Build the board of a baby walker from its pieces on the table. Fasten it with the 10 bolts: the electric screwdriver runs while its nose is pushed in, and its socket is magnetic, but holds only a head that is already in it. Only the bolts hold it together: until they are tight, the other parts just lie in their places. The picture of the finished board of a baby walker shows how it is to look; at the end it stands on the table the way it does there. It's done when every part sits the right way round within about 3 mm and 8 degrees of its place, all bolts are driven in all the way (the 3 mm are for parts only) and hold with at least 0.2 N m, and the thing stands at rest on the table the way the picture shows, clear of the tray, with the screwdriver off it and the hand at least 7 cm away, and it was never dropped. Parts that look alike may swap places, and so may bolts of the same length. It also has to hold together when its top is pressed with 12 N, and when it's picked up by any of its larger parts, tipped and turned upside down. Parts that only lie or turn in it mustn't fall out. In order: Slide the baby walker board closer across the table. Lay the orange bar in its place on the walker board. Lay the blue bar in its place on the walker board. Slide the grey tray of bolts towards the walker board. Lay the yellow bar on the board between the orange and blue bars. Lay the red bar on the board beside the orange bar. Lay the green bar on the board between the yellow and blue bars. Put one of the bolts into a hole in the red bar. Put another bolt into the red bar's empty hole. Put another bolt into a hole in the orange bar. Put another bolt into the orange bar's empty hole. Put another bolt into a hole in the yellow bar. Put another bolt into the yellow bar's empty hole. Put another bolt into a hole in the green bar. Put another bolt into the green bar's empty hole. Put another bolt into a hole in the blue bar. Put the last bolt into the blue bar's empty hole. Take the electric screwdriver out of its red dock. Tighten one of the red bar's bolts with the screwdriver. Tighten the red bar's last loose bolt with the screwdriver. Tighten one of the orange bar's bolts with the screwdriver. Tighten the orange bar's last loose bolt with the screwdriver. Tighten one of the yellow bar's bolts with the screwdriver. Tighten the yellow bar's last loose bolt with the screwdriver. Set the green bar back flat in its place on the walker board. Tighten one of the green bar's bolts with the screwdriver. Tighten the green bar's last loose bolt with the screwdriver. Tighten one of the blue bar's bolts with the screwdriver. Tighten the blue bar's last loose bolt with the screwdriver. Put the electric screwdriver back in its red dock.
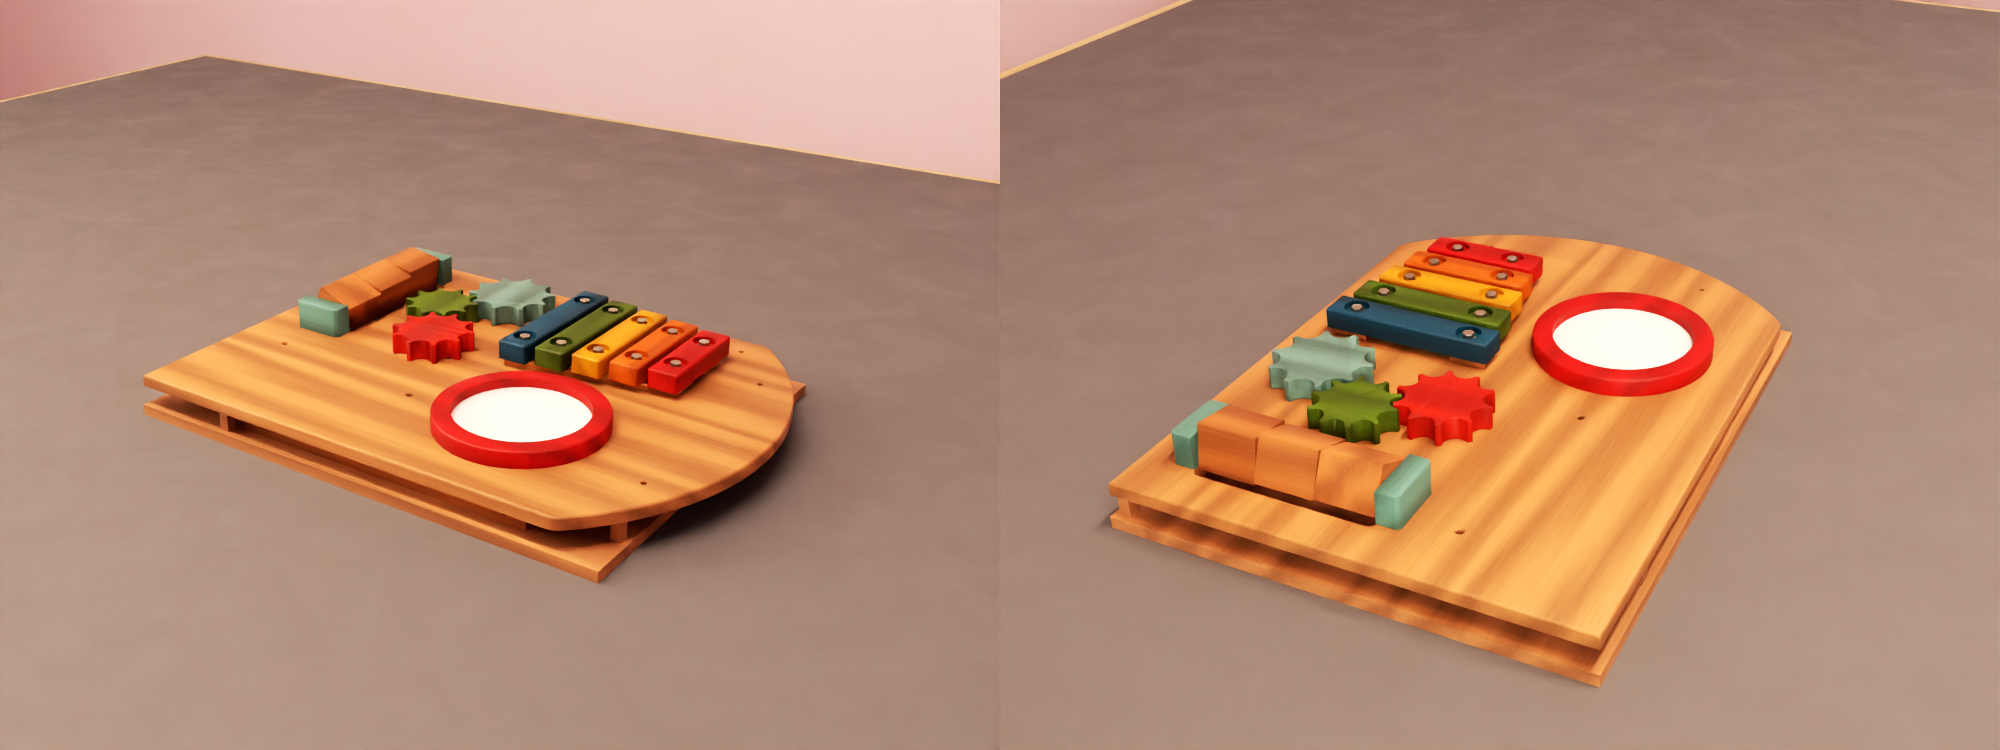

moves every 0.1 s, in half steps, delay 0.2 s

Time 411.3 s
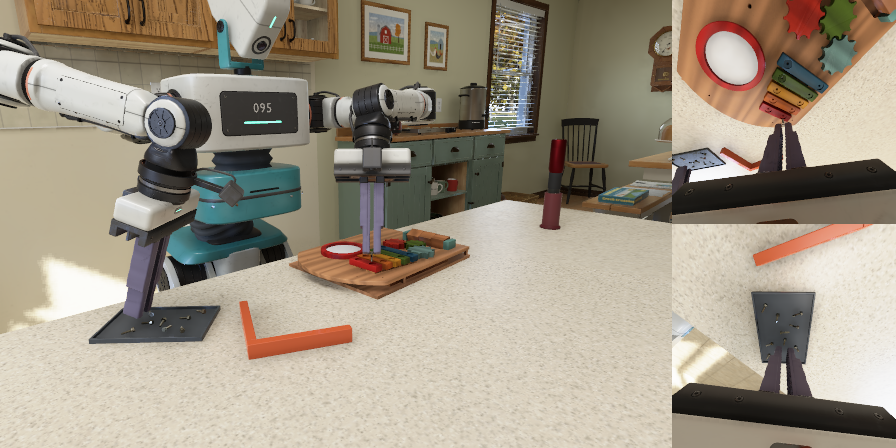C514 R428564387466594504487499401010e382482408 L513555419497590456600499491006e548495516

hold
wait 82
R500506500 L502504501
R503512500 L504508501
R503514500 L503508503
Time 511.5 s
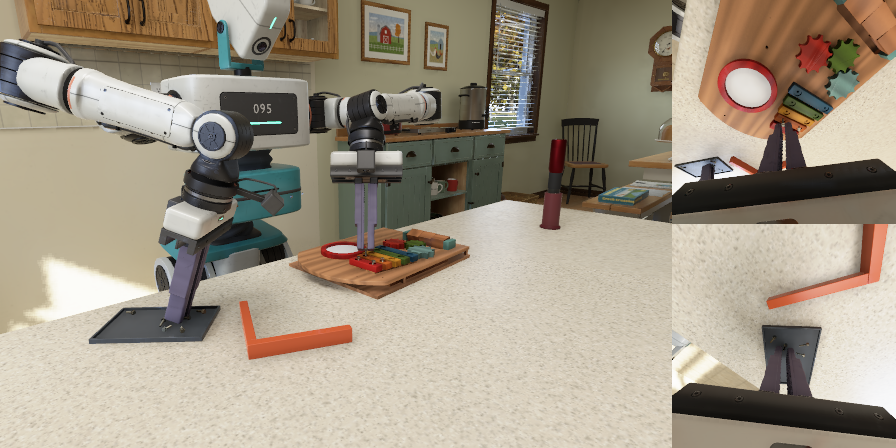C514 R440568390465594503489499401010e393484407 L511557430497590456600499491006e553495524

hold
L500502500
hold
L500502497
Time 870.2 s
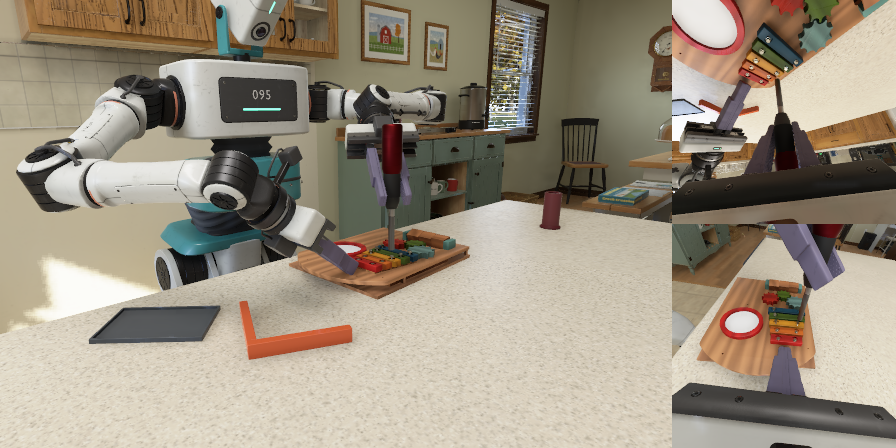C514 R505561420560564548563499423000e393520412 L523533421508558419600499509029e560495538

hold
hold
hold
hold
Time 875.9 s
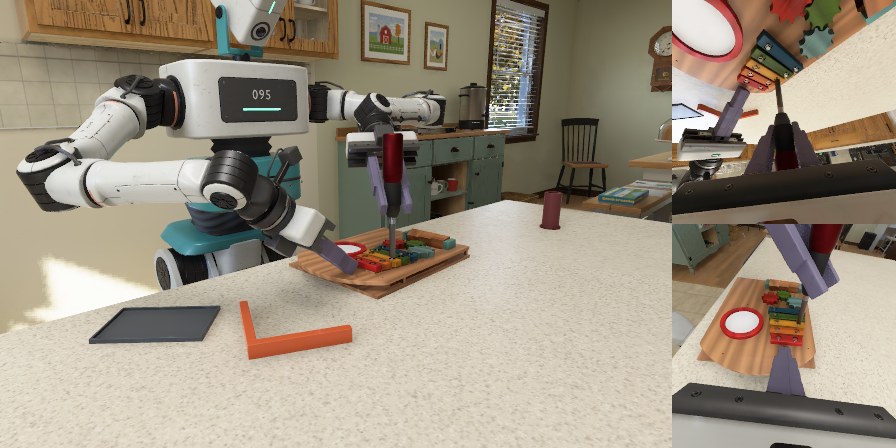C514 R505561420560564548563499423000e393520412 L523537421508558419600499509029e560497538

hold
hold
L500510500
hold
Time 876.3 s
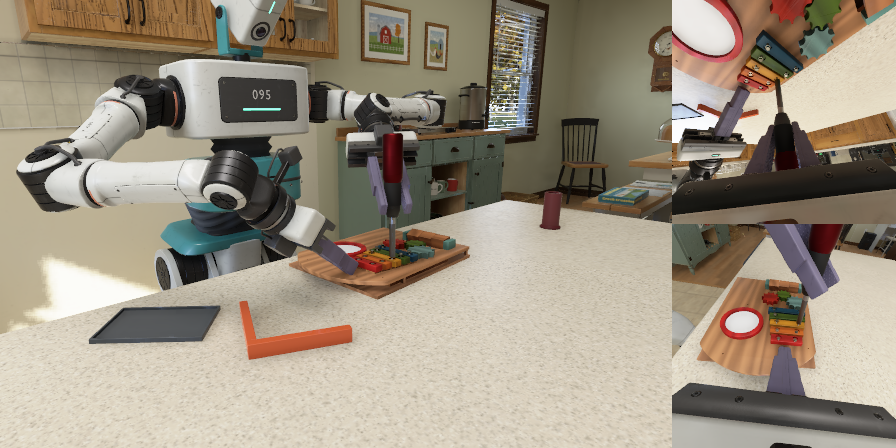C514 R505561420560564548563499423000e393520412 L523537421508558419600499509029e560497538

hold
L500510497
L500512497
hold
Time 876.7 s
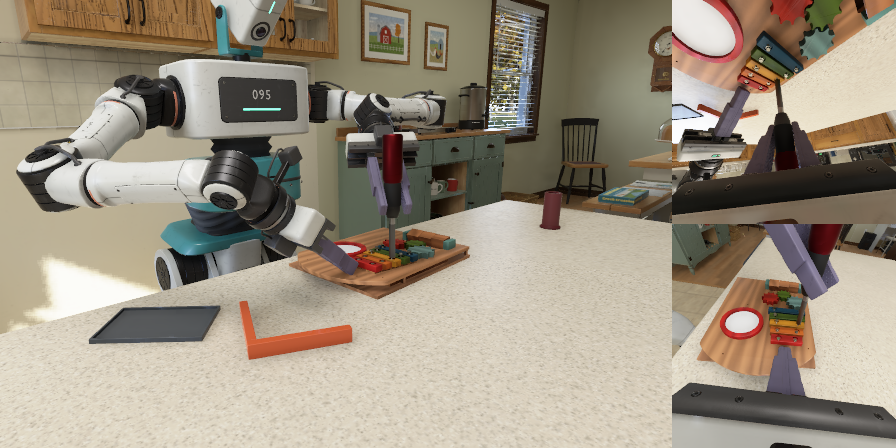C514 R505561420560564548563499423000e393520412 L523538421508558419600499509029e560498538

hold
hold
hold
hold
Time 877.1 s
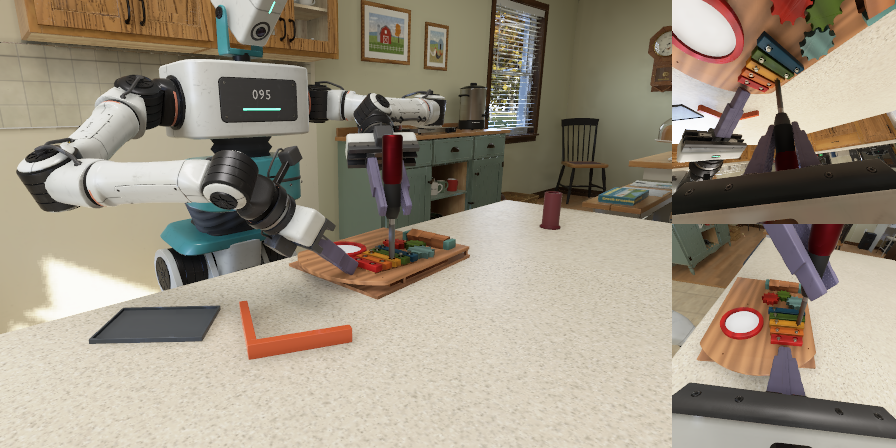C514 R505561420560564548563499423000e393520412 L523538421508559419600499509029e560498538

hold
hold
hold
L501508498
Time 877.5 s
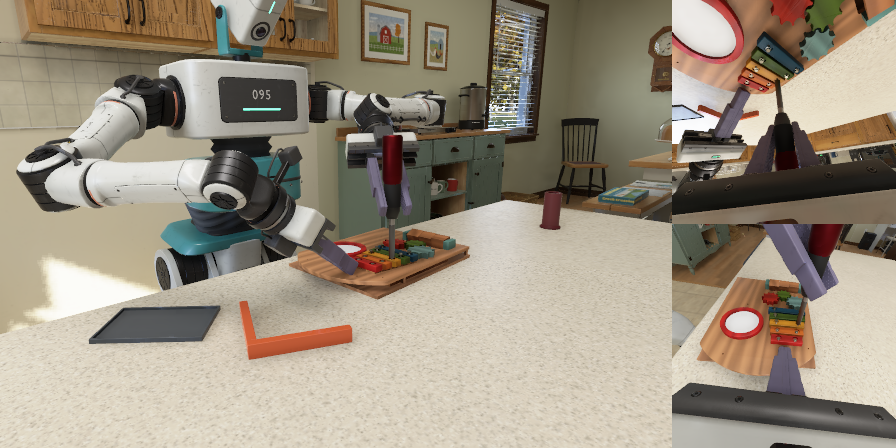C514 R505561420560564548563499423000e393520412 L523538421508559419600499509029e560498538

hold
hold
hold
hold
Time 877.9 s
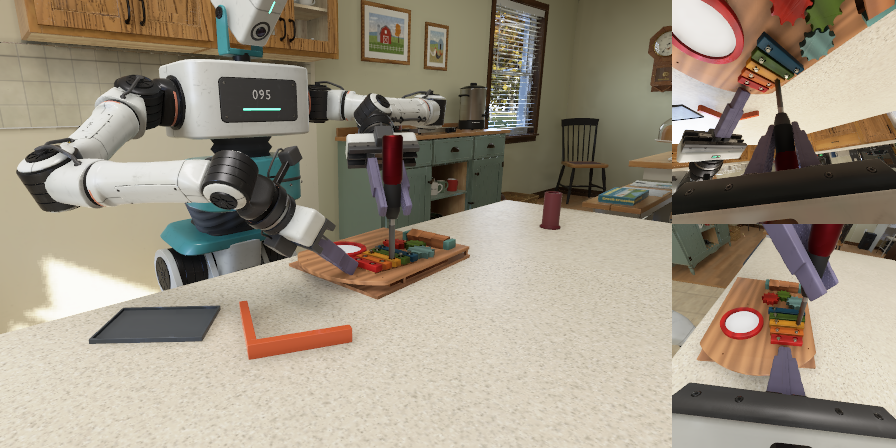C514 R505561420560564548563499423000e393520412 L523538421508558419600499509029e560498538

hold
hold
hold
hold
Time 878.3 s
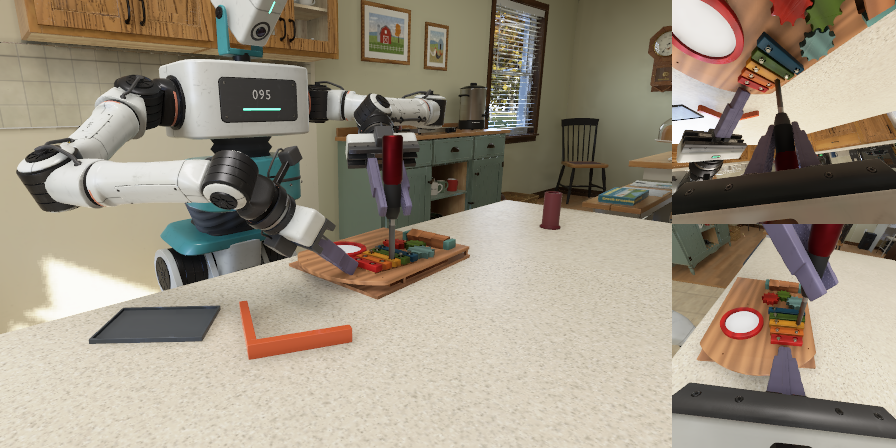C514 R505561420560564548563499423000e393520412 L523538421508558419600499509029e560498538

hold
hold
hold
hold
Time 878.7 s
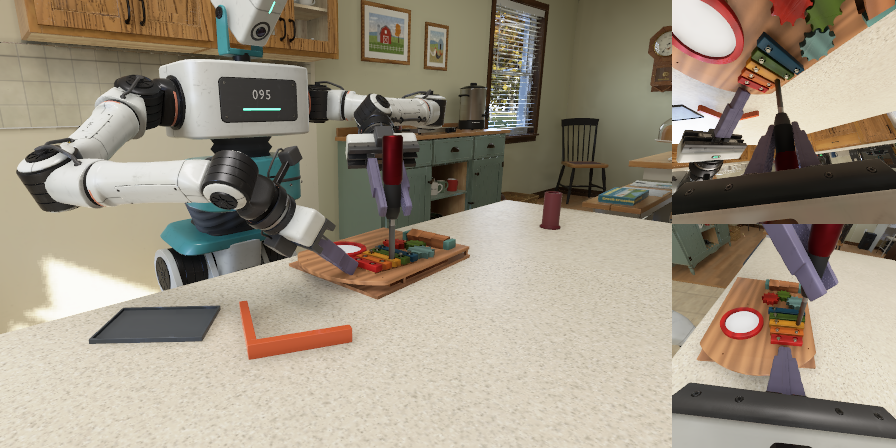C514 R505561420560564548563499423000e393520412 L523538421508558419600499509029e560498538

hold
hold
hold
hold
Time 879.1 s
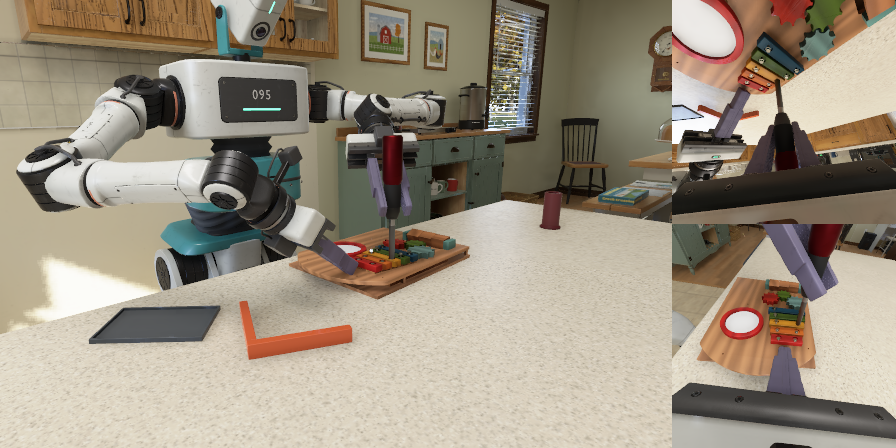C514 R505561420560564548563499423000e393520412 L523538421508558419600499509029e560498538

hold
hold
hold
hold
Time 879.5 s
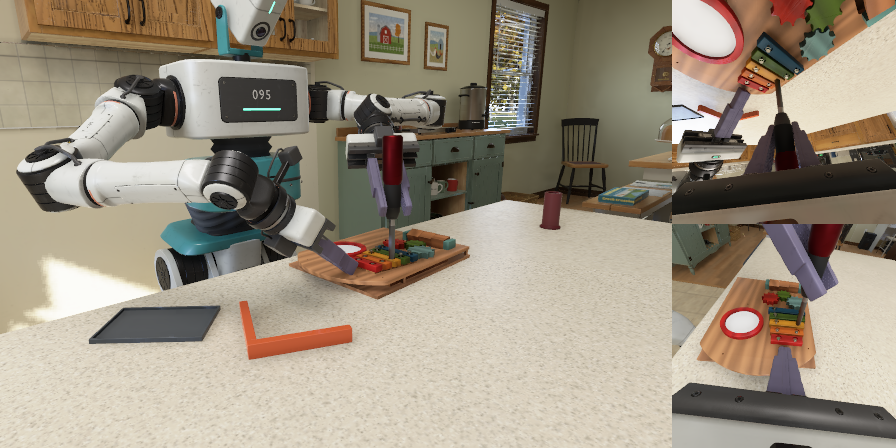C514 R505561420560564548563499423000e393520412 L523538421508558419600499509029e560498538

hold
hold
hold
hold
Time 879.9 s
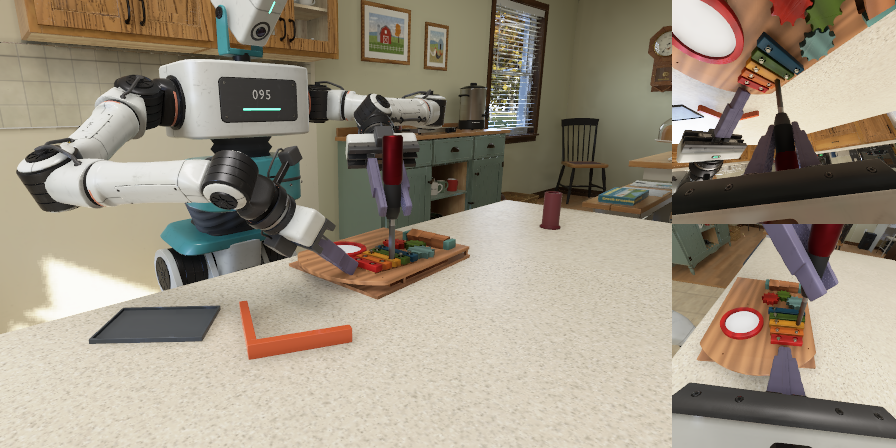C514 R505561420560564548563499423000e393520412 L523538421508558419600499509029e560498538

hold
hold
hold
hold
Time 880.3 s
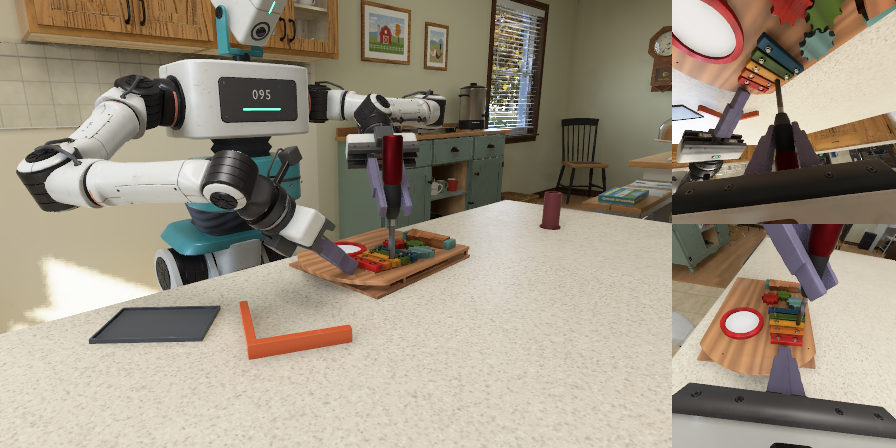C514 R505561420560564548563499423000e393520412 L523538421508558419600499509029e560498538

hold
hold
hold
hold
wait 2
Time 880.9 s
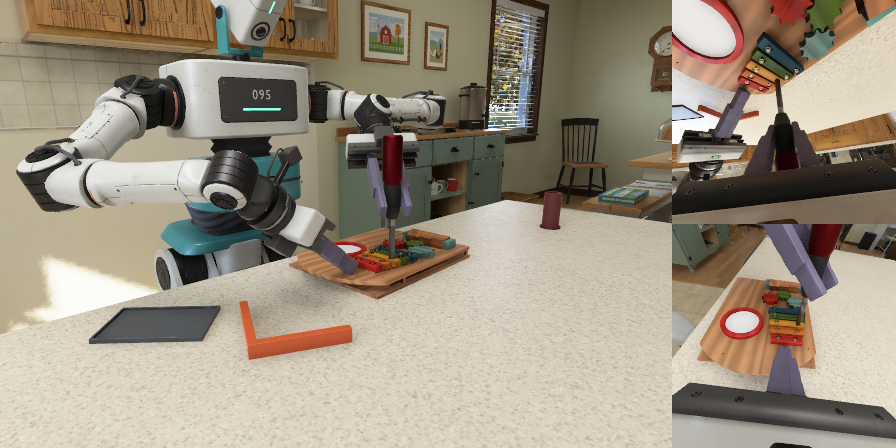C514 R505561420560564548563499423000e393520412 L523538421508558419600499509029e560498538

hold
hold
hold
hold
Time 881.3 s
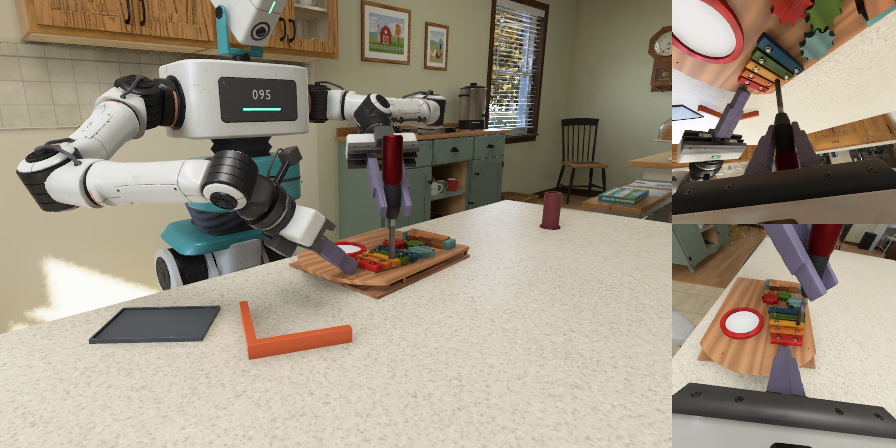C514 R505561420560564548563499423000e393520412 L523538421508558419600499509029e560498538

hold
hold
hold
hold
hold
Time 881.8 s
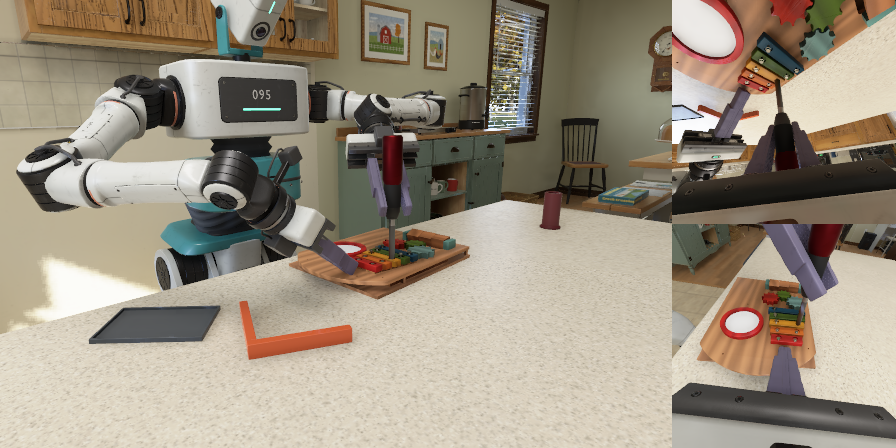C514 R505561420560564548563499423000e393520412 L523538421508558419600499509029e560498538

hold
hold
hold
hold
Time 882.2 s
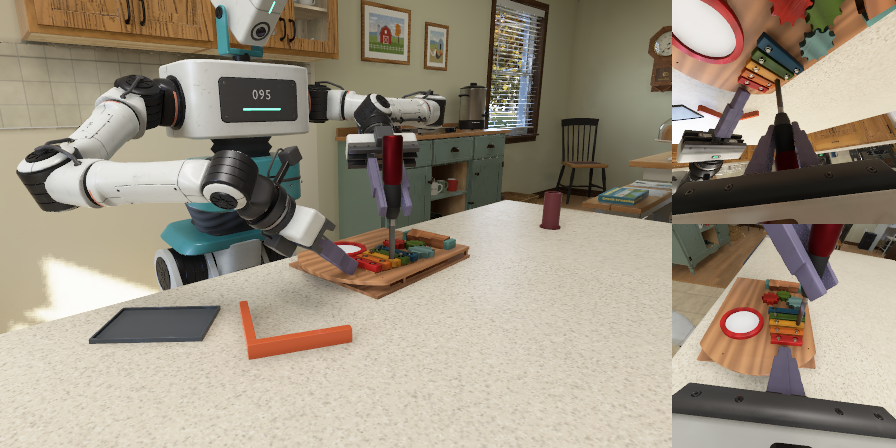C514 R505561420560564548563499423000e393520412 L523538421508558419600499509029e560498538

hold
hold
hold
hold
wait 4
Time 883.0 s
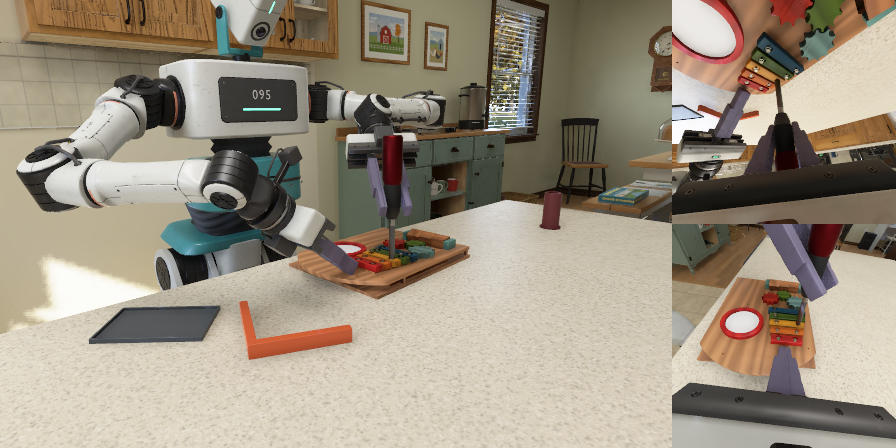C514 R505561420560564548563499423000e393520412 L523538421508558419600499509029e560498538

hold
hold
hold
L501510498
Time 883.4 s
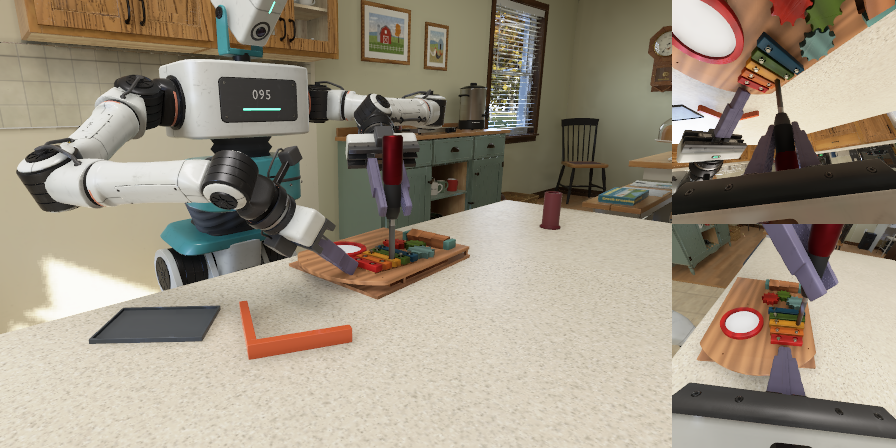C514 R505561420560564548563499423000e393520412 L523538421508558419600499509029e560498538

hold
L500510500
L500510500
L501512498
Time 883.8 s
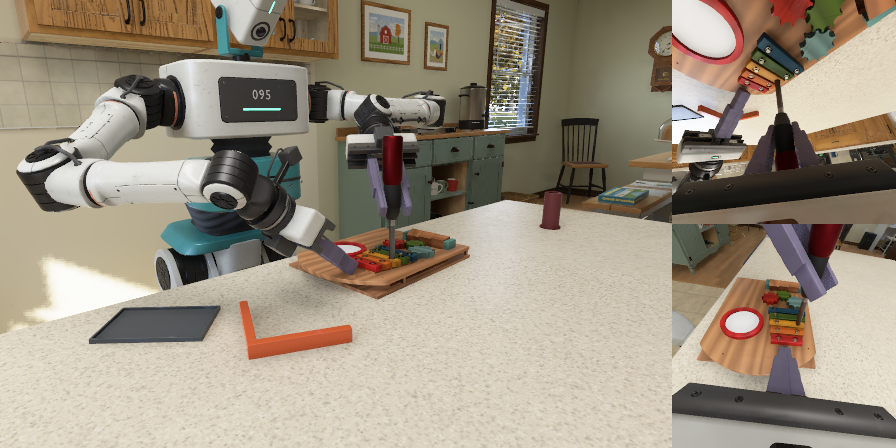C514 R505561420560564548563499423000e393520412 L523538421508558419600499509029e560498538

hold
hold
hold
hold
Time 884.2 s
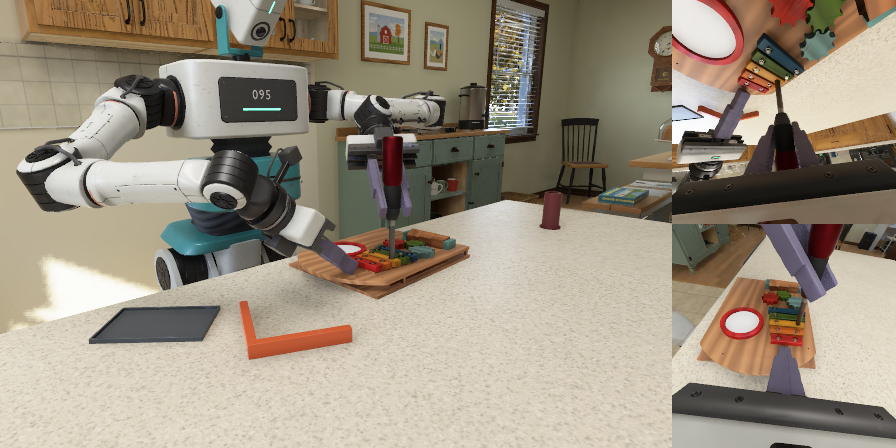C514 R504561420560564548563499423000e393520412 L523538421508558419600499509029e560498538

hold
hold
L501512498
hold
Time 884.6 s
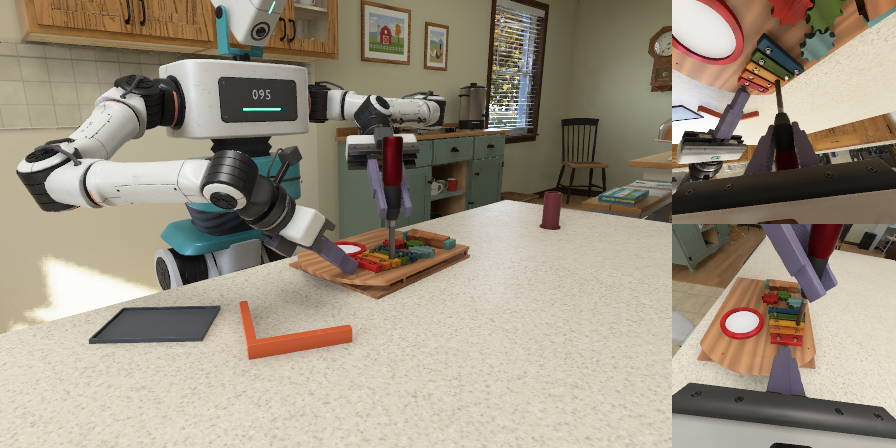C514 R504561420560564548563499423000e393520412 L523538421508558419600499509029e560498538

hold
hold
hold
hold
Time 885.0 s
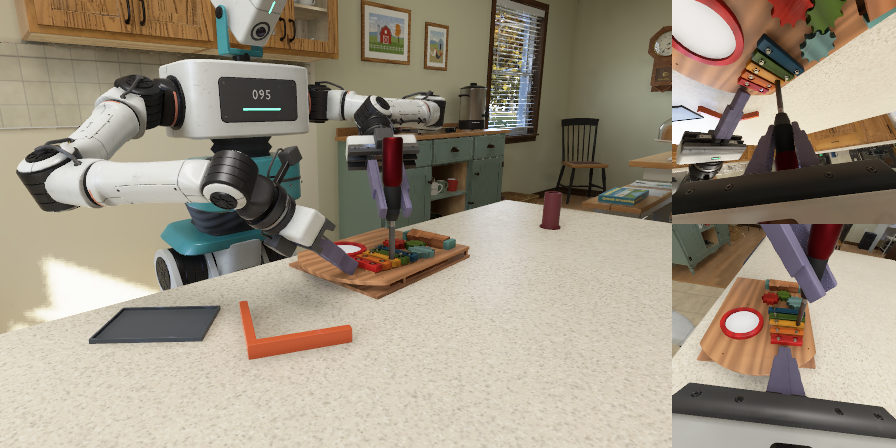C514 R504561420560564548563499423000e393520412 L523539421508558419600499509029e560498538

hold
hold
L500512500
hold
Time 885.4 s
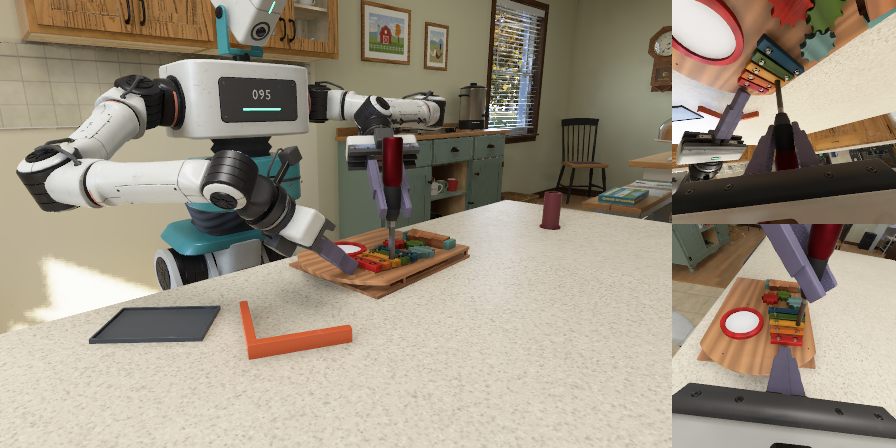C514 R504561420560564548563499423000e393520412 L523539421508558419600499509029e560498538

hold
hold
L503512500
hold
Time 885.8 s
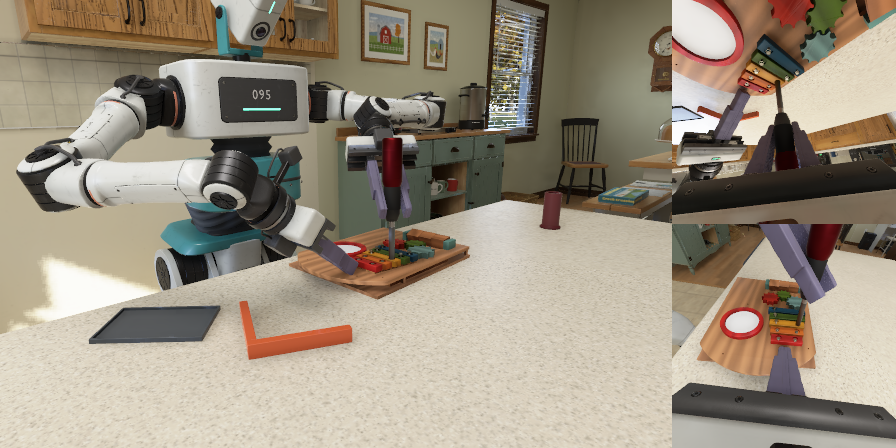C514 R504561420560564548563499423000e393520412 L523539421508558419600499509029e560498538

hold
L500510500
hold
L501512498
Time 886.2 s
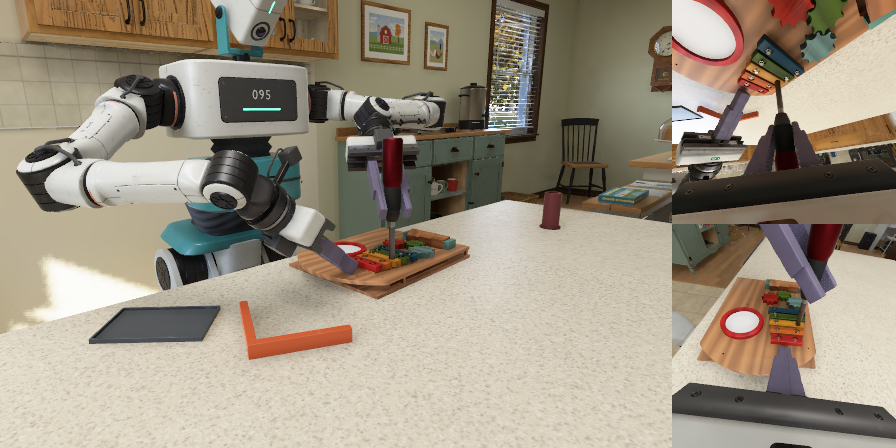C514 R504561420560564548563499423000e393520412 L523539421508558419600499509029e560499538

hold
hold
hold
hold
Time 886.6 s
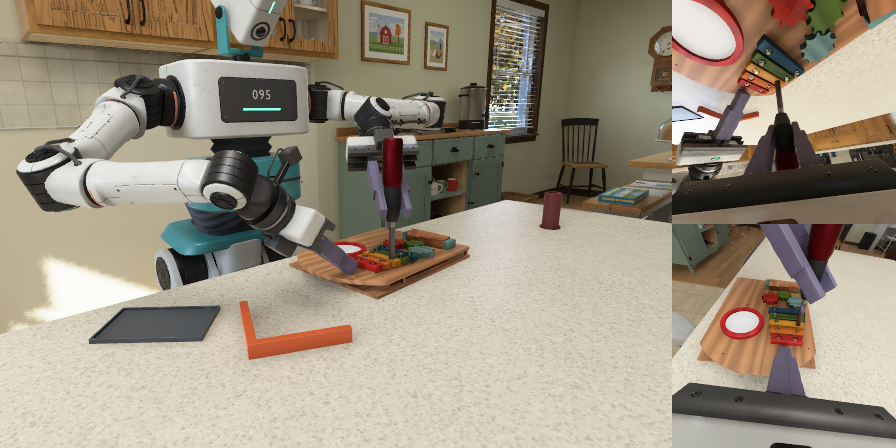C514 R504561420560564548563499423000e393520412 L523539421508558419600499509029e560499538

hold
hold
hold
hold
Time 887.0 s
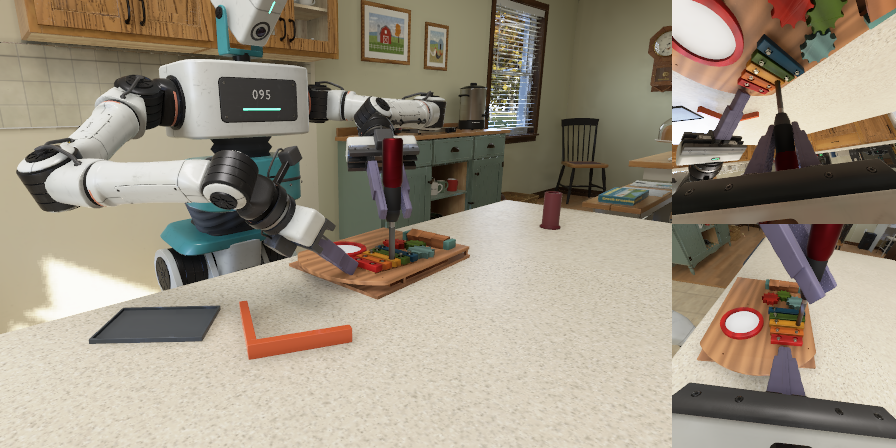C514 R504561420560564548563499423000e393520412 L523539421508558419600499509029e560499538

hold
hold
L502504501
L502494501
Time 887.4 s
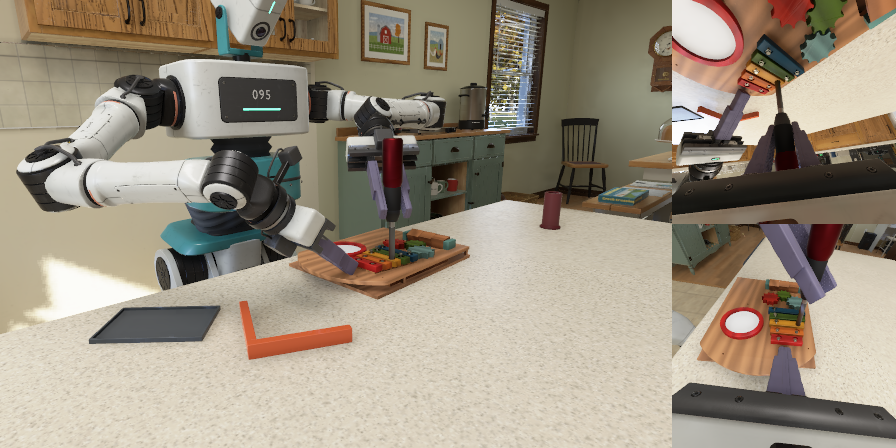C514 R504561420560564548563499423000e393520412 L523539421508558419600499509029e560498538

L500486500
L499474502
L488468514
L475482526
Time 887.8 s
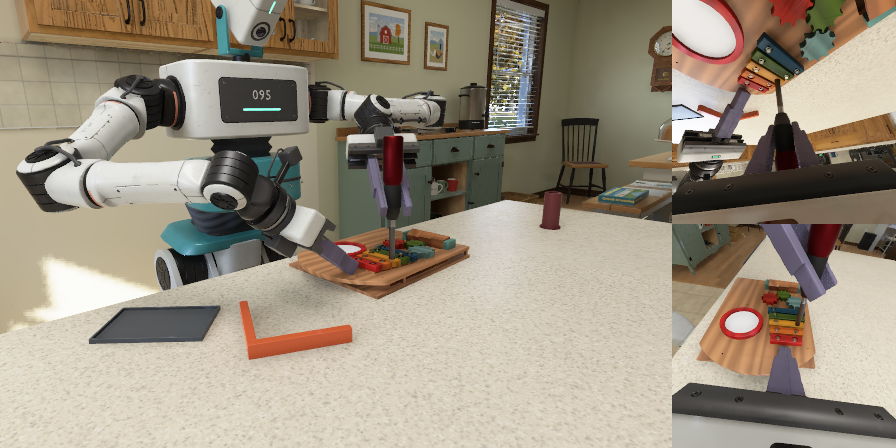C514 R505561420560564548563499423000e393520412 L523535422508558419600499509029e560497538

L467492532
L468496530
L476500524
L486500517
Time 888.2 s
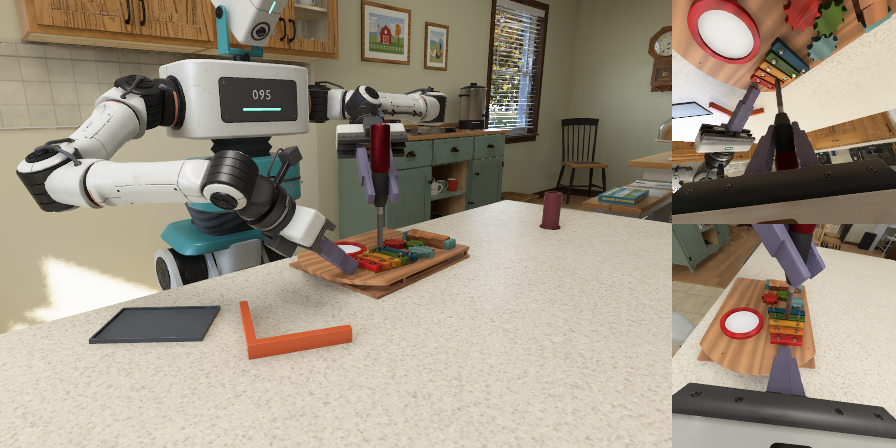C514 R505561420560564548563499423000e393520412 L517533428508558419600499509029e560496539

L493500508
hold
hold
hold
